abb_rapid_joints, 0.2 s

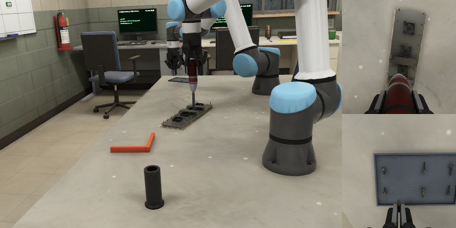R joints -40 25 104 128 89 -107, 596 -689 61, 0 2 -100, -92 39 1, 2. L joints 38 8 103 112 90 -62, 391 -14 202, 0 -1 -100, 98 -18 0, 36. Camera 209 1367 463, 19 -93 -31, -98 -18 -5
T_ROB_R: MoveAbsJ [-40.0,25.1,103.7,128.3,89.0,-106.9], vmax, fine, tool0;
T_ROB_R: g_MoveTo 2.0;
T_ROB_L: MoveAbsJ [38.4,8.3,103.0,111.8,89.9,-61.7], vmax, fine, tool0;
T_ROB_L: g_MoveTo 36.2;

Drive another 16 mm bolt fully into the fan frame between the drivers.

T_ROB_R: MoveAbsJ [-38.6,23.0,103.9,123.7,89.0,-101.0], vmax, fine, tool0;
T_ROB_R: g_MoveTo 1.2;
T_ROB_L: MoveAbsJ [38.3,8.5,103.3,112.2,89.8,-61.8], vmax, fine, tool0;
T_ROB_L: g_MoveTo 26.7;
